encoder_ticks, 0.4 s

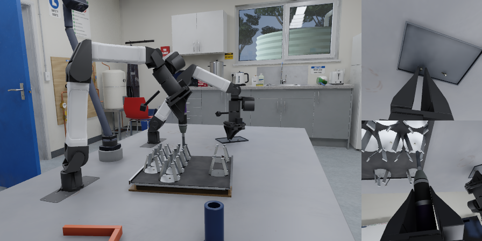R joints 51 7 87 54 103 21, 326 -9 186, 51 26 -82, -44 90 1, 33. L joints -10 35 81 64 90 -59, 439 407 23, -1 -1 -100, 75 66 -1, 12. Camera 672 -941 344, -34 93 -16, 94 34 -3
2630,2122,3034,2668,3225,2292,33,1929,2445,2972,2782,3067,1372,12

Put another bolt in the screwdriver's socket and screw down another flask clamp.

2632,2148,2899,2769,3226,2292,23,1929,2445,2973,2782,3067,1372,12
